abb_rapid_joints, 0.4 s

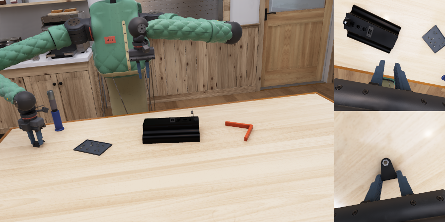R joints 61 67 -79 111 73 -79 -111, 677 -411 23, 1 0 -100, 42 91 0, 34. L joints 84 43 -77 117 -90 100 73, 678 127 291, 0 0 -100, 0 -100 0, 23. Torso joints 659. Base. Camera 1909 113 635, -92 8 -39, 12 99 -8
T_ROB_R: MoveAbsJ [61.3,66.7,-78.7,110.6,73.3,-79.2,-111.1], vmax, fine, tool0;
T_ROB_R: g_MoveTo 34.4;
T_ROB_L: MoveAbsJ [84.2,43.3,-76.6,116.5,-89.8,100.2,72.7], vmax, fine, tool0;
T_ROB_L: g_MoveTo 22.7;
Set_torso [659.2];
Set_base [0.0,0.0,0.0];

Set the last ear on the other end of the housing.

T_ROB_R: MoveAbsJ [62.5,67.0,-77.5,111.5,75.2,-81.4,-110.5], vmax, fine, tool0;
T_ROB_R: g_MoveTo 24.3;
T_ROB_L: MoveAbsJ [82.5,43.9,-75.2,118.4,-92.0,95.7,59.6], vmax, fine, tool0;
T_ROB_L: g_MoveTo 27.7;
